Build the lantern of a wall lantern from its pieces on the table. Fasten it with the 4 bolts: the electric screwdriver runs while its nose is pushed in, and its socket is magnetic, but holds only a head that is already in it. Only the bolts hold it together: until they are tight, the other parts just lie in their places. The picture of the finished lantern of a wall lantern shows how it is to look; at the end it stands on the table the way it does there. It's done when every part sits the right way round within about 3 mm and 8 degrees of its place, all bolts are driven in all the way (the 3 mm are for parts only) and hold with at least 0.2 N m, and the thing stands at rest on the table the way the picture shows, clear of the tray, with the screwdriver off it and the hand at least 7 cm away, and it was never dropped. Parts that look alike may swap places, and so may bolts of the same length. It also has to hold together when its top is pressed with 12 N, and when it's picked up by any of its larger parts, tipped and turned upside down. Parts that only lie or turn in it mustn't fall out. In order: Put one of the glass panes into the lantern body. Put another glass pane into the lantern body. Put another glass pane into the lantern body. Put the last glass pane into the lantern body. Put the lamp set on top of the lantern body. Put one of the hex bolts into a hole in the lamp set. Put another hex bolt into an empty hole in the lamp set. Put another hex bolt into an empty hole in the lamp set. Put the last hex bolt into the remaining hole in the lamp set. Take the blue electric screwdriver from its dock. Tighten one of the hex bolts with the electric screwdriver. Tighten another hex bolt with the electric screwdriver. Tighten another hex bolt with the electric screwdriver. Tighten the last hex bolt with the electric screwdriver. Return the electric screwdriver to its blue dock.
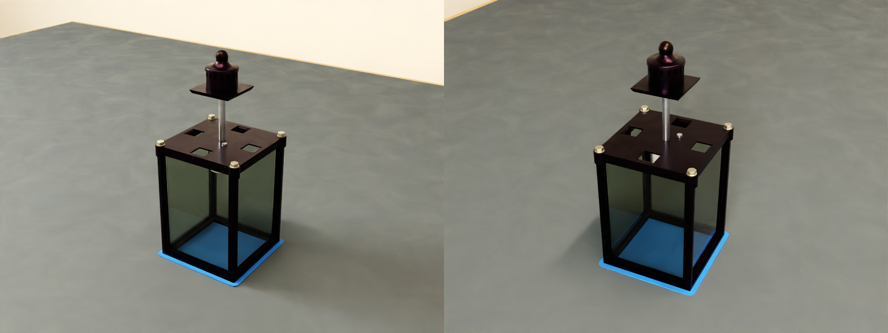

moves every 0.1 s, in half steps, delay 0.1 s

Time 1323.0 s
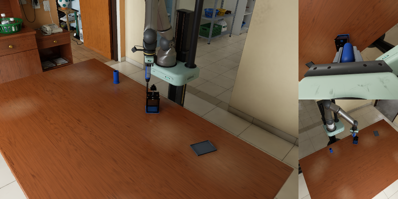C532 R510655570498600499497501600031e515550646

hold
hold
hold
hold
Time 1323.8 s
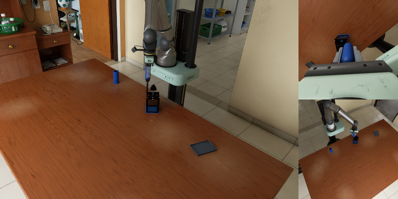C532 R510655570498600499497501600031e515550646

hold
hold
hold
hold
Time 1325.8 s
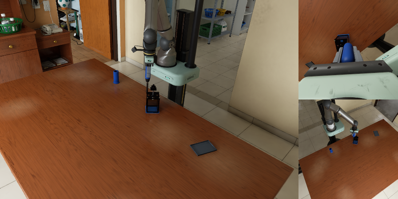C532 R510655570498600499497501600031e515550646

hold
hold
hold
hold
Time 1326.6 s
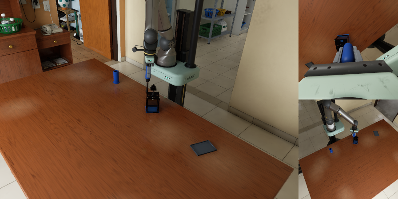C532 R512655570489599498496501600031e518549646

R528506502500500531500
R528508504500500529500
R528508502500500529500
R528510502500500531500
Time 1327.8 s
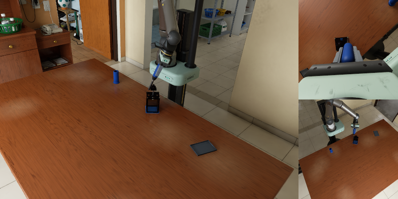C532 R523652571474596499497500600031e529546645

R526492501500500469500
R535496499500500469500
R535498499500500471500
R525498499500500480500
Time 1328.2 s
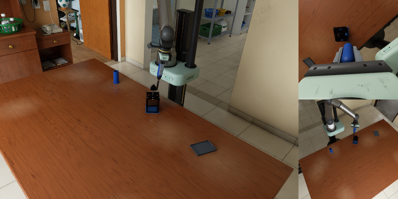C532 R529651571495600499497501600031e527546647

R514498501500500490500
R504500501
hold
hold
hold
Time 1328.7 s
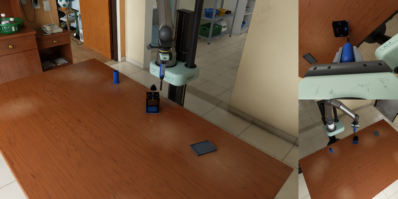C532 R531651571498600499497501600031e527546648

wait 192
R498498502498500500500
R492502507493500494500
R487504514488500491500
R482504517484500488500
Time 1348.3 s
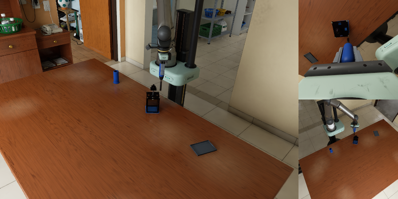C532 R529652572502600494497506600031e528545651

R483504515484500488500
R483504515486500489500
R484504517486500489500
R484502517484500488500
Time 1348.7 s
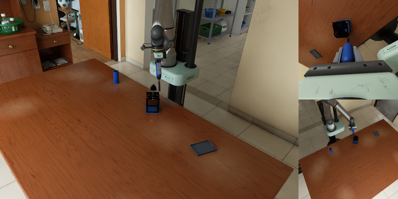C532 R525653576510598482498518598031e533544657

R482502517484500488500
R480504516486500489500
R481504514486500489500
R485504511488500491500
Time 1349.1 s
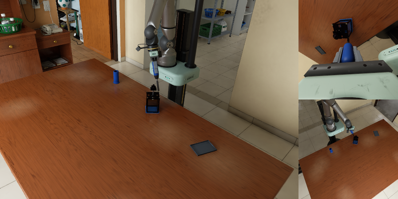C532 R520654579520593470501531595031e536543660

R490504508491500494500
R497504505
hold
hold
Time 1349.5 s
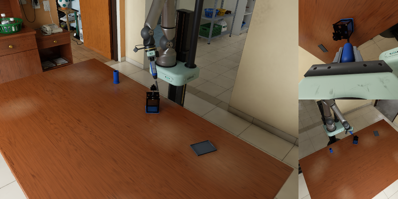C532 R520655580521592467501533594031e536543660

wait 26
R500498500
R502496498
hold
hold
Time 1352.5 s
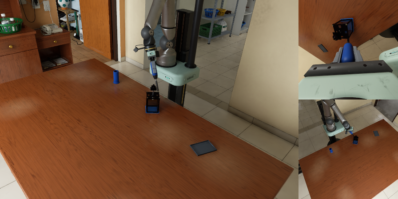C532 R520655580521592467501533594031e537543660

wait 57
R500502500
R500508500e498510500
R500510500e500514500
R500506500
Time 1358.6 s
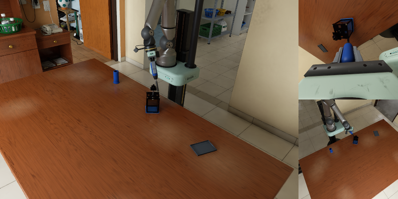C532 R520656580522592467501533594031e536544661

hold
hold
hold
hold
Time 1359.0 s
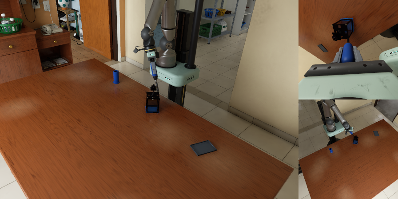C532 R520656580522592467501534594031e536544661

hold
hold
hold
hold
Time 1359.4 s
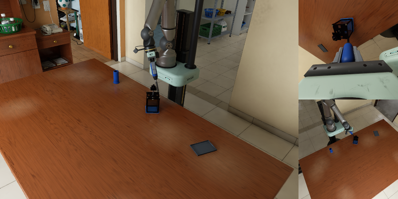C532 R520656580522592467501534594031e536544661

hold
hold
hold
hold
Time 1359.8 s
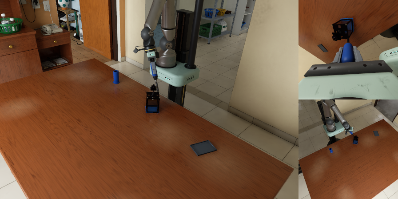C532 R520656580522592467501534594031e536544661

hold
hold
hold
hold
hold
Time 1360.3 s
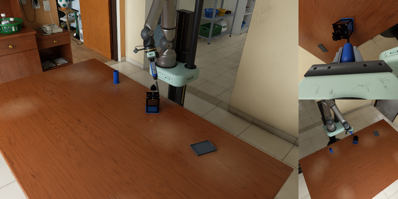C532 R520656580522592467501534594031e536544661

hold
hold
hold
hold
hold
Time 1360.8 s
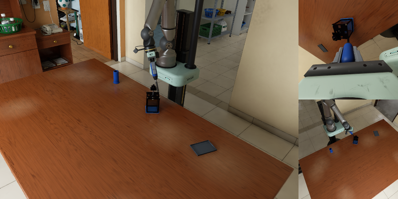C532 R520656580522592467501534594031e536544661

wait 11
R505500495507500506500
R511494488514500511500
R518492481521500515500
R521490478525500517500
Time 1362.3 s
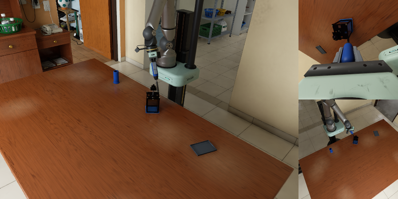C532 R523654577514597478499522598031e535545659

R522492474525498517500
R522494474525498517500
R517496475521500515500
R515498479518502514500
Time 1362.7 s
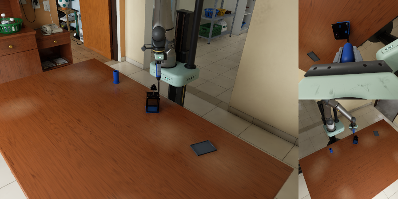C532 R526653572502600494497506600031e526547651

R509498488511500508500
R505500495
hold
hold
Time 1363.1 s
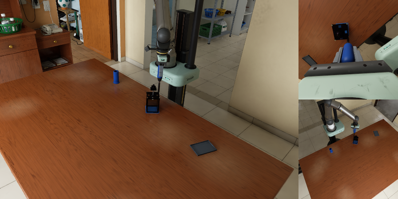C532 R528654570497600499497501600031e524548647

hold
R500498500
hold
hold
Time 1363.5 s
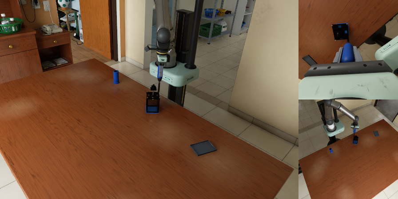C532 R527653570498600499497501600031e524548647

hold
hold
hold
hold
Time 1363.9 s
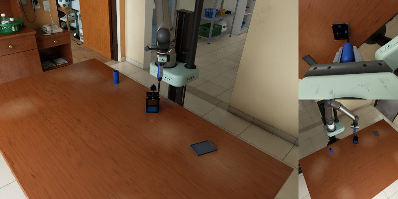C532 R527653570498600499497501600031e524548647

hold
hold
hold
hold
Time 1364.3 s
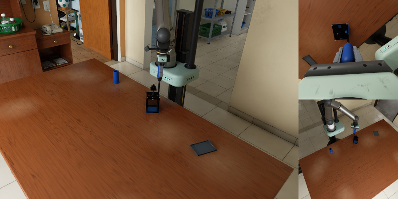C532 R527653570498600499497501600031e524548647

hold
hold
hold
hold
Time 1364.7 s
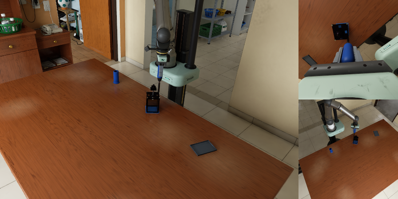C532 R527653570498600499497501600031e524548647

hold
hold
hold
hold
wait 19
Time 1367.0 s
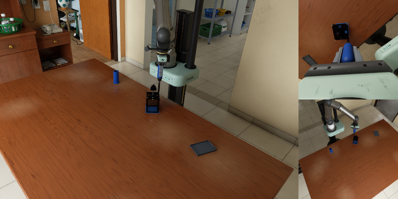C532 R527653570498600499497501600031e524548647

hold
hold
hold
hold
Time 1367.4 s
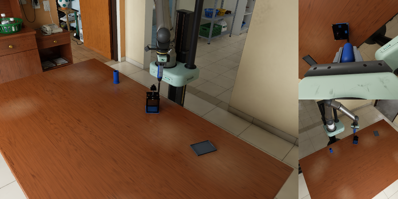C532 R527653570498600499497501600031e524548647

hold
hold
hold
hold
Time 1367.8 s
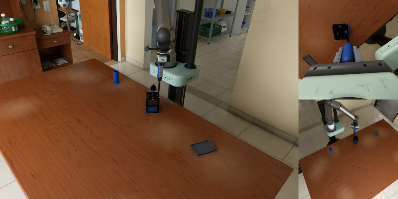C532 R527653570498600499497501600031e524548647

hold
hold
hold
hold
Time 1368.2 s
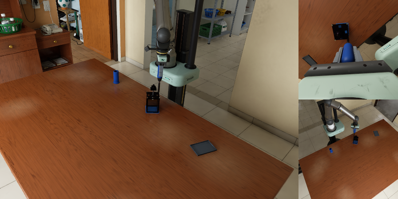C532 R527653570498600499497501600031e524548647

hold
hold
hold
hold
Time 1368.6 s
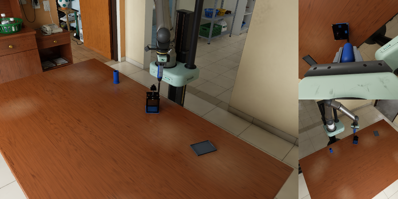C532 R527653570498600499497501600031e524548647

hold
hold
hold
hold
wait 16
